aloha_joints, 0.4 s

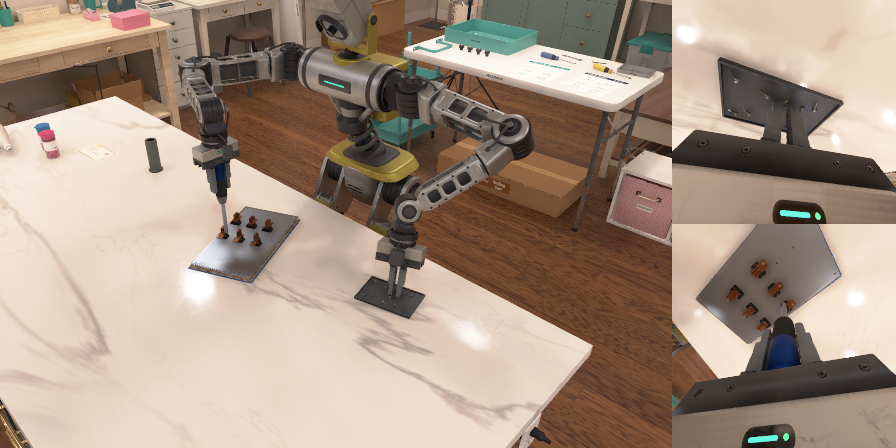R joints 90 27 -90 92 -90 90 -22, 464 -87 940, 0 1 -100, 100 -5 0, 31. L joints 75 88 -112 121 -131 51 -111, 336 404 778, 29 10 -95, -33 94 0, 8. Torso joints 391. Base. Camera 1246 1035 1683, -62 -56 -54, -67 74 0
[1.307, 1.542, -1.955, 2.109, -2.288, 0.894, -1.937, 0.08, 1.577, 0.478, -1.567, 1.612, -1.563, 1.572, -0.383, 0.28, 0.391, 0.000, 0.000, 0.000]

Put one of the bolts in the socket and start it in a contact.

[1.302, 1.538, -1.958, 2.105, -2.297, 0.886, -1.930, 0.10, 1.572, 0.480, -1.569, 1.617, -1.566, 1.568, -0.381, 0.00, 0.391, 0.000, 0.000, 0.000]
